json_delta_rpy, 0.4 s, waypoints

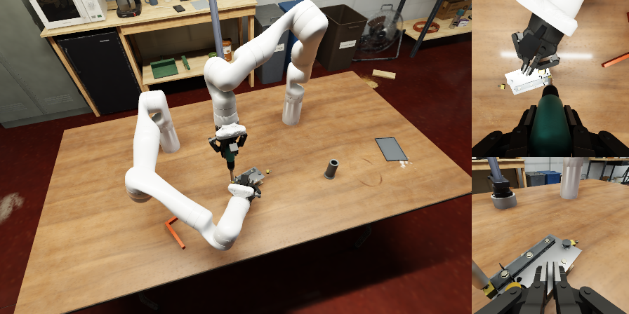R 444 -26 73, -78 47 -41, 52 85 0, 6. L 408 -87 255, 1 0 -100, 0 -100 0, 35. Camera 1001 -186 923, -64 13 -76, 26 96 -5

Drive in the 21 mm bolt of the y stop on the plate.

{"right": {"position": {"x": -0.4, "y": -0.2, "z": -4.8}, "rotation": {"roll": -0.4, "pitch": -0.2, "yaw": -0.1}, "grip": 0.10}, "left": {"position": {"x": 0.1, "y": 0.8, "z": 2.5}, "rotation": {"roll": 0.3, "pitch": -0.2, "yaw": 0.0}, "grip": 0.30}}
